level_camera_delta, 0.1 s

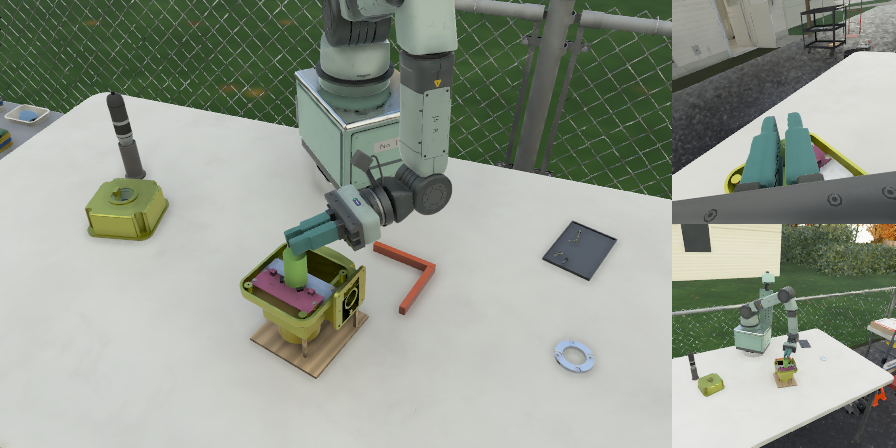R -63 595 665, -89 14 -42, -43 0 90, 10. Camera 810, 0 65 76, 100 0 0

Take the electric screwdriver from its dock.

R499486501500501499505
